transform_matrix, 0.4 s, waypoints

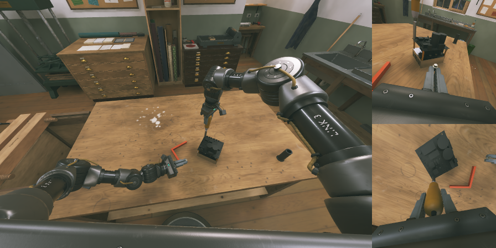R 643 -112 263, 1 0 -100, -75 66 -1, 34. L 449 20 109, 46 -85 -26, -88 -47 0, 4. Base. Camera 129 3 805, 66 2 -75, 3 -100 0
right matrix: -0.665 -0.747 0.014 0.643 -0.747 0.665 0.005 -0.112 -0.013 -0.007 -1.000 0.263; gripper: 0.034
left matrix: 0.118 -0.883 0.455 0.449 -0.232 -0.470 -0.851 0.020 0.965 -0.005 -0.261 0.109; gripper: 0.004
base: 0.000 0.000 0.000

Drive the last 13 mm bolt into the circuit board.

right matrix: -0.664 -0.747 0.012 0.643 -0.747 0.664 0.008 -0.111 -0.014 -0.003 -1.000 0.270; gripper: 0.000
left matrix: 0.118 -0.883 0.455 0.450 -0.232 -0.470 -0.851 0.020 0.966 -0.005 -0.260 0.109; gripper: 0.000
